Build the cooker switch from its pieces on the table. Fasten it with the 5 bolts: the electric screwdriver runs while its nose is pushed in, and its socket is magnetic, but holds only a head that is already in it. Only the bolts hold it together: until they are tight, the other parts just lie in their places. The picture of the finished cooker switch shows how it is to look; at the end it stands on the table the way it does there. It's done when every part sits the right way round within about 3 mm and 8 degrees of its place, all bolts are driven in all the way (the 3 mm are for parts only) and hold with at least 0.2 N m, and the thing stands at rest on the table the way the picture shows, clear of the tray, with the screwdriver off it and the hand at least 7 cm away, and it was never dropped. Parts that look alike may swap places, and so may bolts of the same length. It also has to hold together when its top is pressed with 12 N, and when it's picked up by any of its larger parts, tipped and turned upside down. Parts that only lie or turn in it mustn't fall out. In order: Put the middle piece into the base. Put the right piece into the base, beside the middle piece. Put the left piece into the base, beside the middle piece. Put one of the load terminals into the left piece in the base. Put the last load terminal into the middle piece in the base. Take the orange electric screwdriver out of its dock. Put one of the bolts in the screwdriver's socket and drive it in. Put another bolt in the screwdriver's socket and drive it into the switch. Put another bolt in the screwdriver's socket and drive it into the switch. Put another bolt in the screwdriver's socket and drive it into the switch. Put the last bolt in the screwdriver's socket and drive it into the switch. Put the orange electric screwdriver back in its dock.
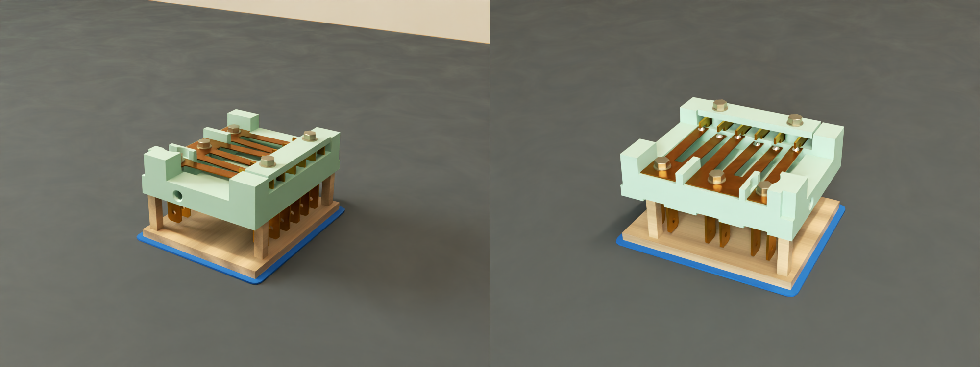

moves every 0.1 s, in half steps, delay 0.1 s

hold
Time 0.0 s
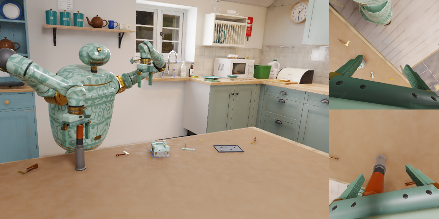C513 R410603520501600500454501411110e345517515 L474556641500600500547500588110e492528706

hold
hold
L499500502
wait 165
R497494501e500488504 L497494501
R497480501e504466514 L497482501e491478504
R496464503498500499500e506444519 L496466503e485460508
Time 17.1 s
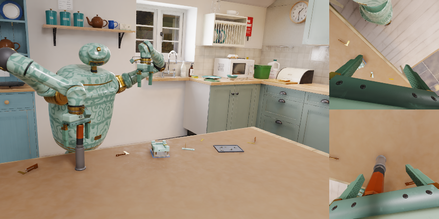C513 R410601520500600500454501411110e345513516 L473555641500600500547500588110e491526706

R496452503e507432517 L496452503499500497500e479446509
R497444501e508426515 L496442503e476436510
R500440500501500498500e508424511 L497440501e476432510
R500438500e507424508 L500440500e477430508
R500442500e508428502 L500442500e482434508
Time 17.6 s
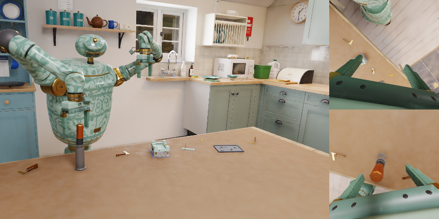C513 R410585520501600500454501411110e347495522 L473538642501600500547500588110e484509708

R500450500500500500500e510436494 L500448500e487440507
R500462500e510448490 L503462499e493452505
R500478500e511464488 L504480497499500502500e498470504
R500492500500500500500 L503494499
R500500500 L502500501
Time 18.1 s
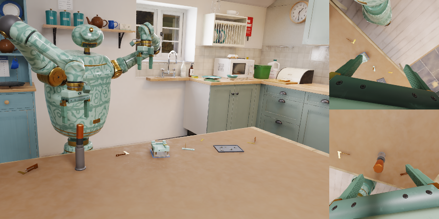C513 R410578520501600500454500411110e349484522 L473531641500600499547501588110e482499710

hold
hold
hold
hold
hold
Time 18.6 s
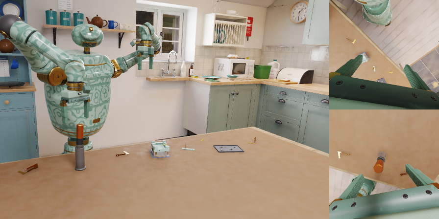C513 R410578520501600500454500411110e349484522 L474531641500600499547501588110e482499710

hold
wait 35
B501504497
B503511491
B506520483
B510529476
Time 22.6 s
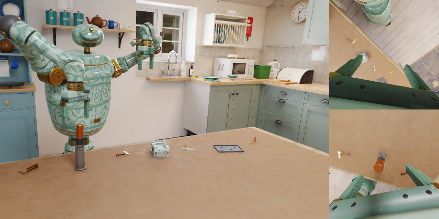C513 R410578522501600500452500412110e349484526 L476531642500600499548501587110e487499710

B513538469
B515545463
B517550458
B520556453
B521561449
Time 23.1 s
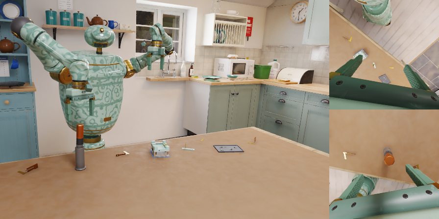C513 R412578535501600500439500420110e352484548 L495531644500600499561501579110e516499710

B522563447
B523565446
B523565446
B523563447
B522561450
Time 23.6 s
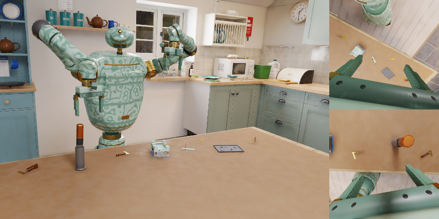C513 R419578553501600500425500434110e362484577 L522531642500600499576501565110e554499703

B520558452
B518552457
B516546462
B513538468
B510531474
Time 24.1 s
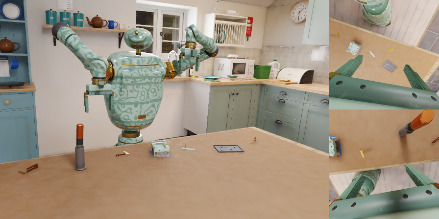C513 R425578564500600500416500446110e373484597 L541531638499600499584501554110e583499692

B507522482
B504513490
hold
hold
hold
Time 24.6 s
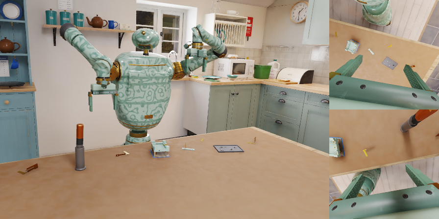C513 R428578567500600500414500450110e377484602 L546531635499600499587501549110e590499689

hold
hold
hold
hold
hold
